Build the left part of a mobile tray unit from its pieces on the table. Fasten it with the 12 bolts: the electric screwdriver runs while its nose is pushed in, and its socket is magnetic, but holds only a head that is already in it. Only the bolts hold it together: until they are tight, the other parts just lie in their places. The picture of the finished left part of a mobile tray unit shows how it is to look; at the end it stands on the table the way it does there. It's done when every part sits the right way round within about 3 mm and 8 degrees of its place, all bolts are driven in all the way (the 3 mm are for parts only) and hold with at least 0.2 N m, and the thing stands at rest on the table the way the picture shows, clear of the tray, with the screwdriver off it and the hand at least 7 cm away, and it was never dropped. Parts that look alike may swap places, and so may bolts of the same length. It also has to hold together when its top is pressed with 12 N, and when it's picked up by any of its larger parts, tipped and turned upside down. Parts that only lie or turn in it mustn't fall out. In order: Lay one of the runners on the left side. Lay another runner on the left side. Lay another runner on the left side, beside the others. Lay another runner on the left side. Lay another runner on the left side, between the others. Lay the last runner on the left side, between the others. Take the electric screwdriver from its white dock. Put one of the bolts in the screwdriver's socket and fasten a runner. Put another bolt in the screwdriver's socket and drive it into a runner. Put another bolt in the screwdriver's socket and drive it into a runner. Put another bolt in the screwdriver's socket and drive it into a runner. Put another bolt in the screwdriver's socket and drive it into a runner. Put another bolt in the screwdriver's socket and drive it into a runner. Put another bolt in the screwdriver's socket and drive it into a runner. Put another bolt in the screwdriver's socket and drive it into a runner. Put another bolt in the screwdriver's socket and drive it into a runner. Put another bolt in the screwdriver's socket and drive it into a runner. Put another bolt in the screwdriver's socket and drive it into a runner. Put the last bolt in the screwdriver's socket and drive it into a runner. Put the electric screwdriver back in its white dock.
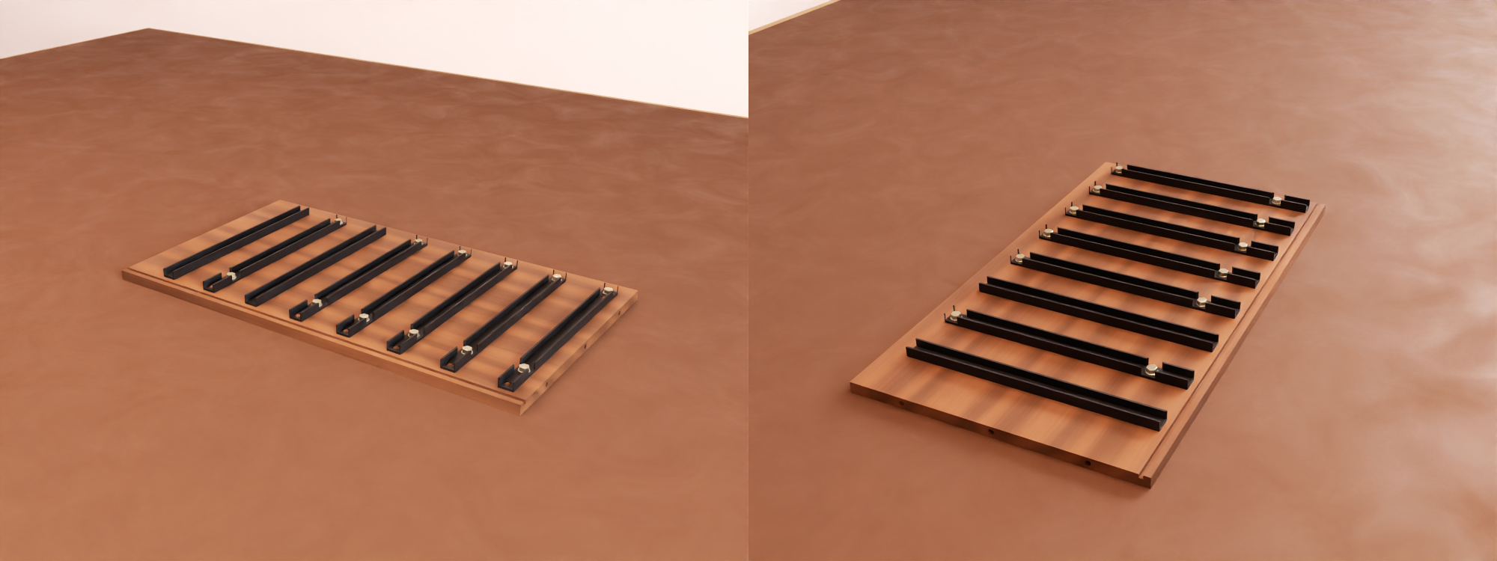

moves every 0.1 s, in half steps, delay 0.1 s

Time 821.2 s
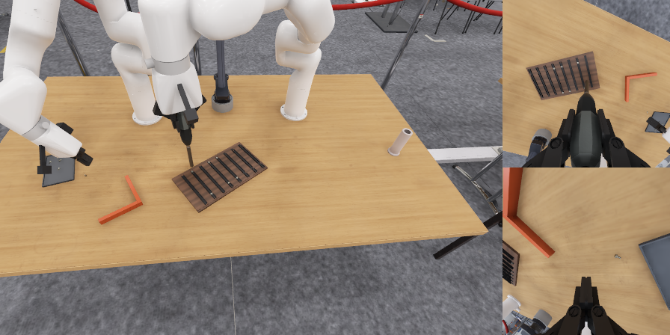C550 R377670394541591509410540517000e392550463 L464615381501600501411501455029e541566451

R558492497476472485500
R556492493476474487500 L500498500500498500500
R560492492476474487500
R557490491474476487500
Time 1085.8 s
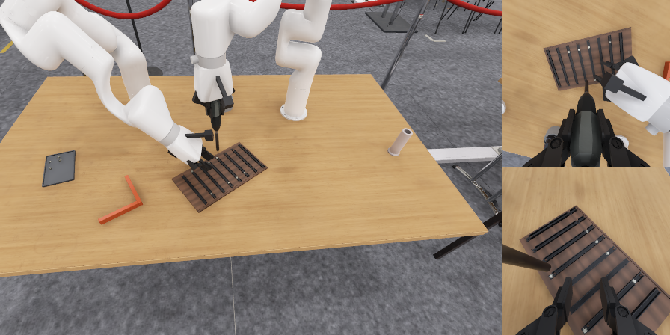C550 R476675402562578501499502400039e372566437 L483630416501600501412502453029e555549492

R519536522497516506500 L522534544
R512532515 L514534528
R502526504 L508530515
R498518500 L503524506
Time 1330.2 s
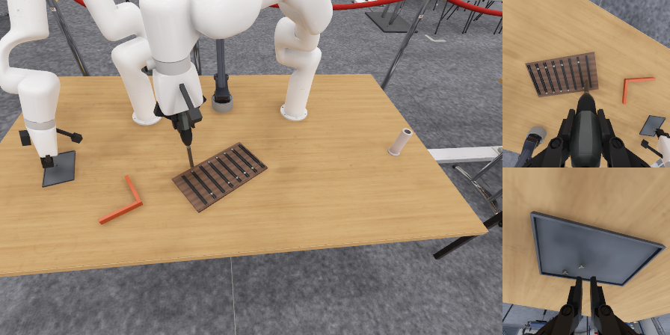C550 R334681399472594480558500419011e365557484 L464615381500600501415501448029e538565455

R498498502500516498500
R499498504500522498500
R499500506502530498500
R499500506502534498500
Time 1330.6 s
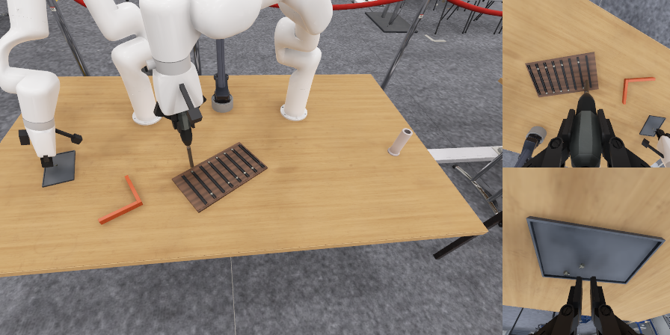C550 R334681399472595484547499412011e366556483 L464615381500600501415501448029e538565455

R499500506502536500500
R495500509500538500500
R495498507500536500500
R495500507500534500500e512494482
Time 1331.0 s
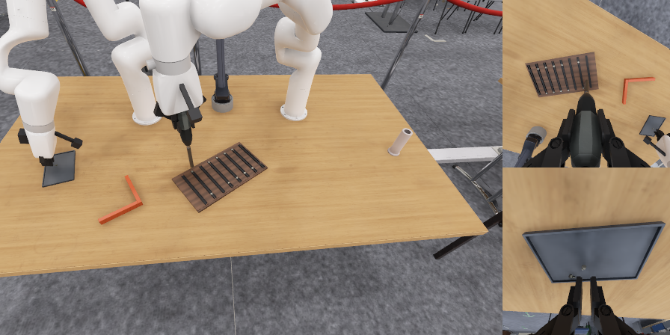C550 R333681401469595493521499402011e368555480 L464615381500600501415501448029e538565455

R499504506502530500500
R499506506500526502500
R499508504500518502500
R500506502500510502500
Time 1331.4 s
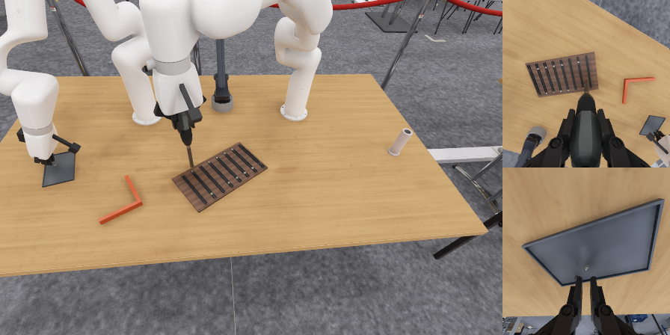C550 R333681402467595499501500400011e369555477 L464615381500600501415501448029e538565455

R498504502500506500500
R500502500
hold
R500500500
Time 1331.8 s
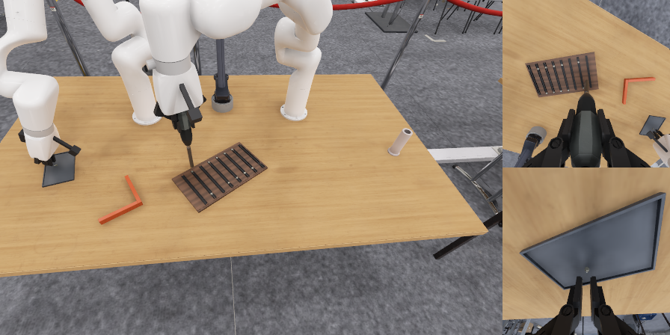C550 R333682402467595501497500400011e368555476 L464615381500600501415501448029e538565455

hold
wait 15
R500504498
R498508498500502500500
R498510498
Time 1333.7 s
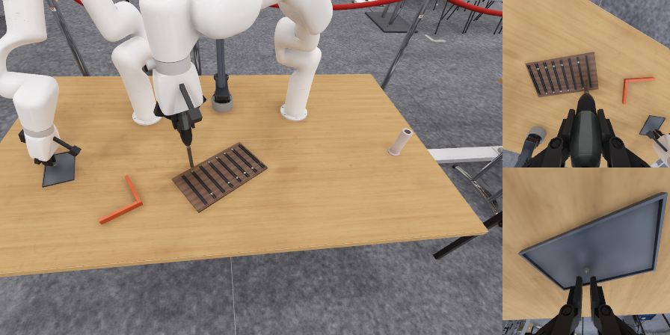C550 R333683402467595501497500400011e367556476 L464615381500600501415501448029e538565455

R500508500
R502506500
R502506500
hold
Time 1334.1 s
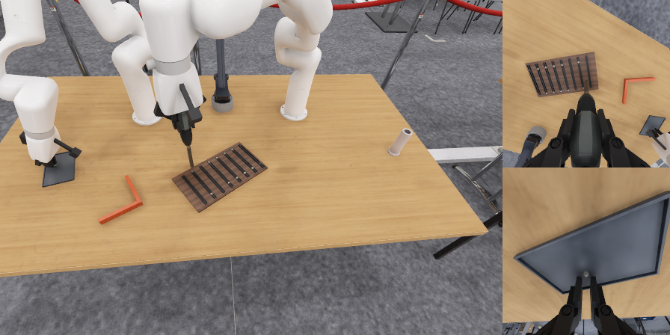C550 R333685402467595501497500400011e365557476 L464615381500600501415501448029e538565455

R500504500
hold
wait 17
R500504500500500500494
R500504500500500500494
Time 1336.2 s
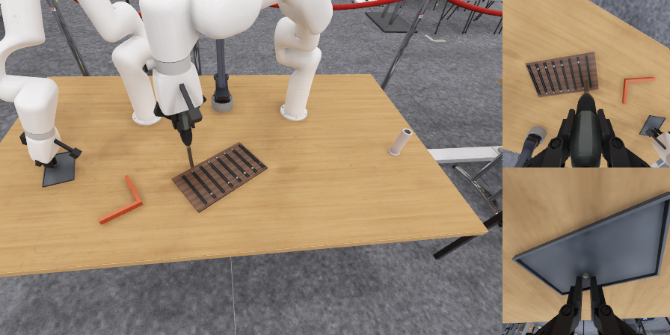C550 R333685402467595501497500400011e365557476 L464615381500600501415501448029e538565455

R500504500500500500494
R500504500500500500495
hold
hold
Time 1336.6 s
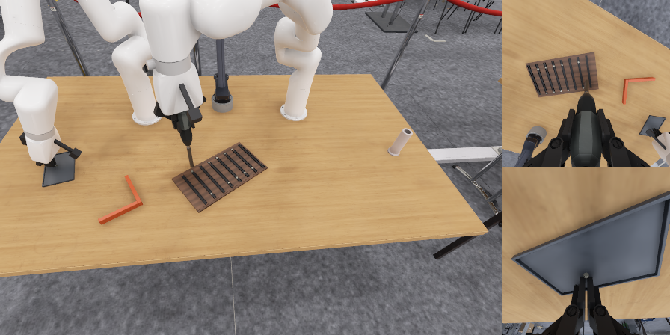C550 R333685402468595501497500400002e364557476 L464615381500600501415501448029e538565455

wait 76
R500500502 L500498500500498500500
R501494504 L500498500500494500500
R506484499 L500496502500488500500
R511472493498500498500 L500494502500480500500
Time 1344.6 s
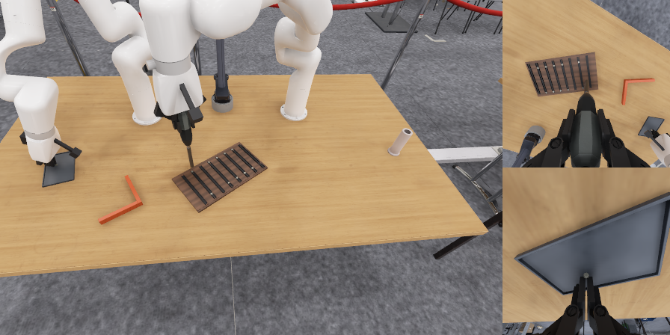C550 R333683402468595501497500400002e366556476 L465615381500600501417501444029e538565455

R527464487495502493500 L500490502500474500500
R540460481490506487500 L498488500500468500500
R565464470488508481500 L500490500500466500500
R580474466487510475500 L500494500500468500500
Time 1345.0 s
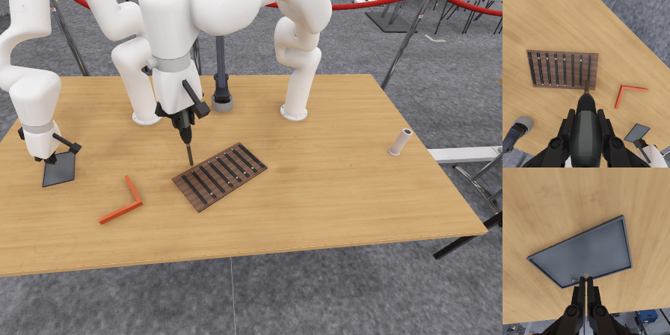C550 R342676398476597496493494400002e373553480 L464613381500600502431501427029e537565456

R594478462485510474500 L500498500500472500500
R600480463484512472500 L498500500500478502500
R604482465484512470500 L500502500500486500500
R606484464484512468500 L502506498500492500500
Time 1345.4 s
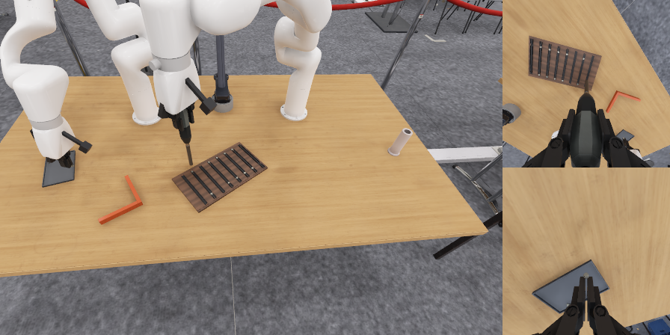C550 R362671390494599486482485403002e367556487 L464613381500600502444501417029e537564456

R609486468484512468500 L500506500
R601486471486512468500e464520505 L502504500
R604488475488510467500
R608490480488510467500
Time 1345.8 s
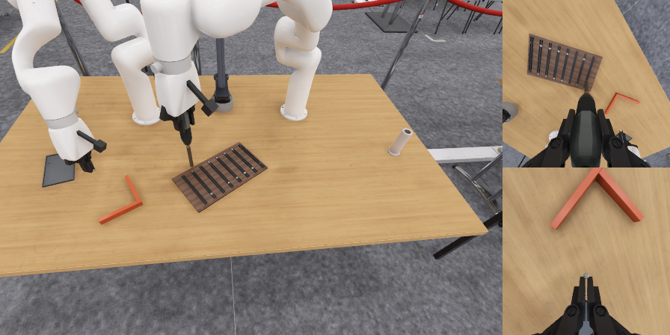C550 R385668383516596476470481406002e361560487 L465614381499600502445501416029e538564456

R609492488488510467500
R610494494488512465500
R609498502490510465500
R612500508491510465500
